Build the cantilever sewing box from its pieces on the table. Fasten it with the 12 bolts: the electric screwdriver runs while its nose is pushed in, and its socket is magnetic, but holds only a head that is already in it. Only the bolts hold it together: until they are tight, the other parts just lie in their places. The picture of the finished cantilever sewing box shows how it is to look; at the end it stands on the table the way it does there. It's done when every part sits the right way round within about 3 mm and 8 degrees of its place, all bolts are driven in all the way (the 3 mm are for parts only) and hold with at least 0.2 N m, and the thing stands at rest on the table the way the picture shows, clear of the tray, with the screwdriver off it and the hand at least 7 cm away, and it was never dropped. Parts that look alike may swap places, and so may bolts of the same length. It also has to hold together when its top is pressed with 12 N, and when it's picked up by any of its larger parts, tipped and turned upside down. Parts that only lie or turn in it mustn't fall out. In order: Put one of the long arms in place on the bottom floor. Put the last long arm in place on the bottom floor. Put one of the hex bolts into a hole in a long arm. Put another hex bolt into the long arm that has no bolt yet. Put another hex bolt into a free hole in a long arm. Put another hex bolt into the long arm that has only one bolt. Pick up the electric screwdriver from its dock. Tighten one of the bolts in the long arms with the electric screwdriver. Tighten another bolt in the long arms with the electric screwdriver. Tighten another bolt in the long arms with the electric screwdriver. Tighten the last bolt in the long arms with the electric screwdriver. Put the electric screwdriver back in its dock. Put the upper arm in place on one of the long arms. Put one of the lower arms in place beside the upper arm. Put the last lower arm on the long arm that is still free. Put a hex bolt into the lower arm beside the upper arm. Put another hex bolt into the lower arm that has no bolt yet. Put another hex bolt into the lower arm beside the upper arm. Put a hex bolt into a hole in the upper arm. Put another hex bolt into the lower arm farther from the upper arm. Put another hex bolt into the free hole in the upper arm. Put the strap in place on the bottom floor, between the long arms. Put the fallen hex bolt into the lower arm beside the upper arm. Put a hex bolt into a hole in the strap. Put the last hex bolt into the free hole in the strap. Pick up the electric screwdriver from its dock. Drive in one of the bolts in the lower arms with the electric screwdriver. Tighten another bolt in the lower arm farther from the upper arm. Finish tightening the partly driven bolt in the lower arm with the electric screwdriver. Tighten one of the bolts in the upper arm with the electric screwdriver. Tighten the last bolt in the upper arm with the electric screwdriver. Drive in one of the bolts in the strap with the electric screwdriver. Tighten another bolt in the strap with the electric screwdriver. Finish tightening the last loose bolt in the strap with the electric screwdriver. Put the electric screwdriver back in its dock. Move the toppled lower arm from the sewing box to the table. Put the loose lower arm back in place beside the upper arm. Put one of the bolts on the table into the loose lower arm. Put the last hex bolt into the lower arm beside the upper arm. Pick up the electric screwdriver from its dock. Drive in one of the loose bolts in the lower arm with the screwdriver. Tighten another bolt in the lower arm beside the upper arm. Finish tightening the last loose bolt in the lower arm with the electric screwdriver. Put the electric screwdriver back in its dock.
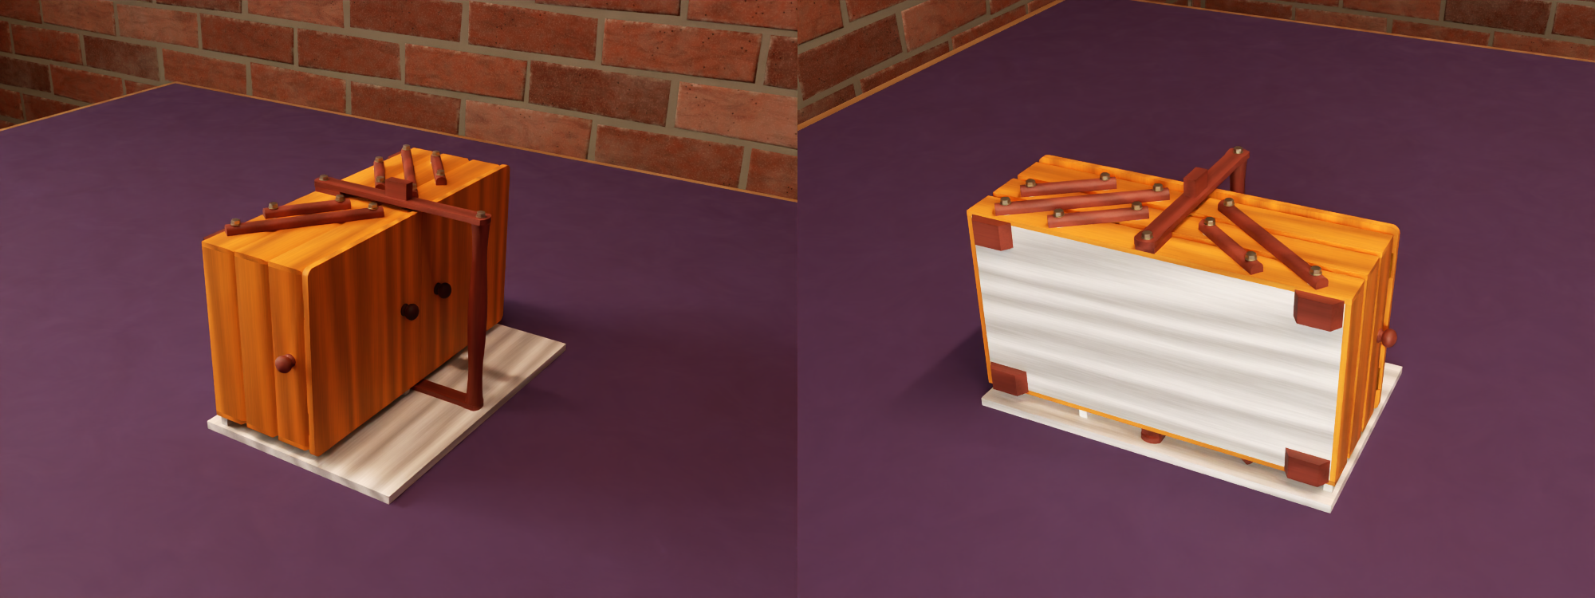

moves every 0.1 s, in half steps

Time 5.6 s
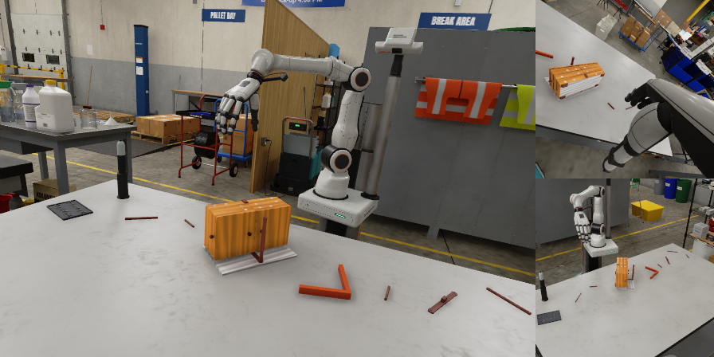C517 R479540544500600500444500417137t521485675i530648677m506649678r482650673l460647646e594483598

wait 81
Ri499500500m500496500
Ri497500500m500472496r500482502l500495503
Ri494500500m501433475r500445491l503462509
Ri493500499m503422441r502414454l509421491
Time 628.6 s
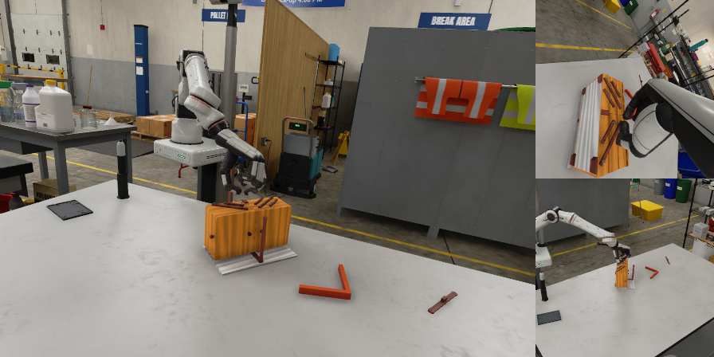C517 R489577462501597475600500503000t524553654i526581656m509562605r486557593l470555584e424486567

hold
hold
R499498502
hold
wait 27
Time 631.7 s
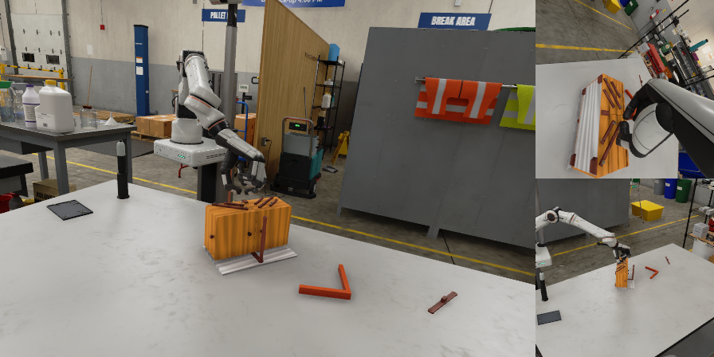C517 R489577462501597474600500503000t524553654i526581656m509562605r486557593l470555584e424486567

R488492499503506497500
R471486492503512495500
R452486486504518491500
R442490485505522487500
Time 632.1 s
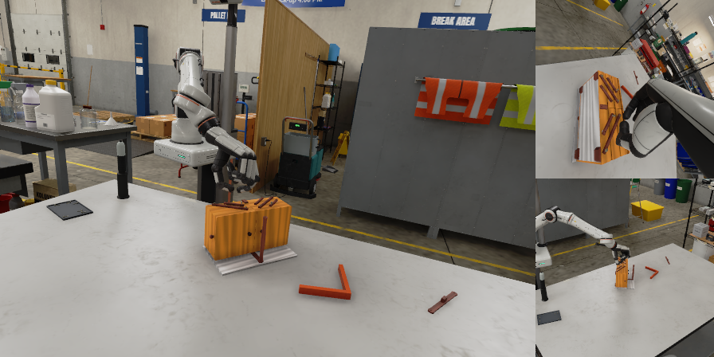C517 R484575460503597477600496495000t524553654i526581656m509562605r486557593l470555584e421484567

R434494483506528483500
R432496484507530481500
R428498483507530481500
R428498483507532481500
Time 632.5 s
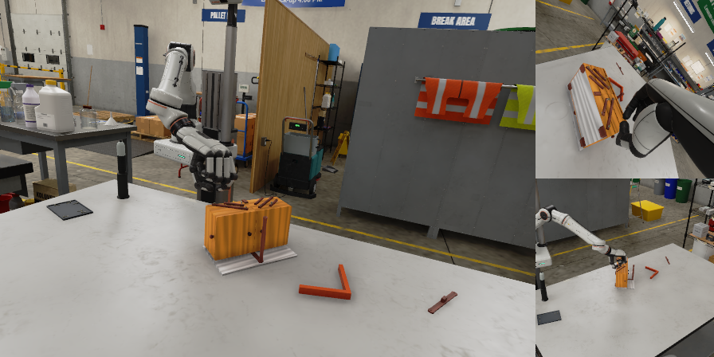C517 R469575456512597480595483472000t524553654i526581656m509562605r486557593l470555584e412480568

R431500488505532483500
R432498491503532482500
R433500489503532482500
R433504487503532482500
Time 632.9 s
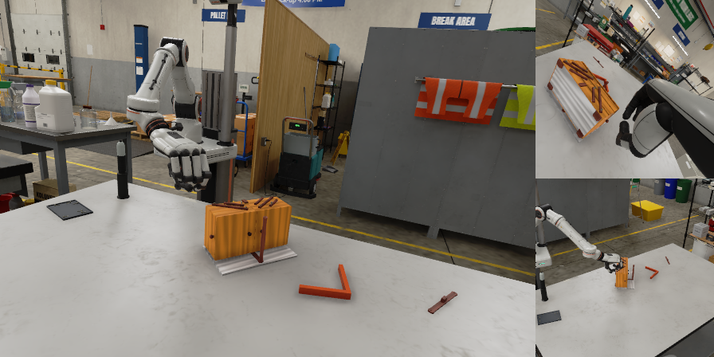C517 R454575453521596480582471450000t524553654i526581656m509562605r486557593l470555584e405476570

R434504491502532484500
R436502494502532484500
R436502494502534486500
R435508496502534486500
